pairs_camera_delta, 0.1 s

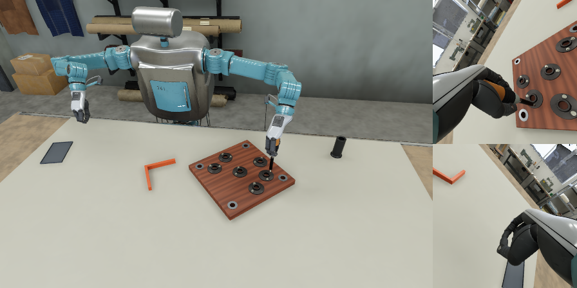R -575 -98 1177, 4 78 62, 0 62 -78, 0, tips 18 41 105, 20 52 108, 7 44 64. L 213 24 975, 13 80 58, 51 -56 66, 21, tips 16 -23 124, 24 -61 125, 7 -57 125. Base. Camera 1550, -3 -78 -63

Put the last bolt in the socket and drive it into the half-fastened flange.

R: position x=+0 y=+0 z=+0 rotation rx=-0.1 ry=+0.0 rz=+0.0 thumb thumb_x=+0 thumb_y=+2 thumb_z=-2 index index_x=+0 index_y=-2 index_z=-1 middle middle_x=+0 middle_y=+0 middle_z=+0 | L: position x=+0 y=+2 z=+1 rotation rx=+0.0 ry=+0.0 rz=-0.1 grip=-15 thumb thumb_x=+1 thumb_y=-10 thumb_z=-2 index index_x=-1 index_y=+6 index_z=-2 middle middle_x=-1 middle_y=+3 middle_z=-1 | base forward=+0 left=+0 turn_left=+0.0
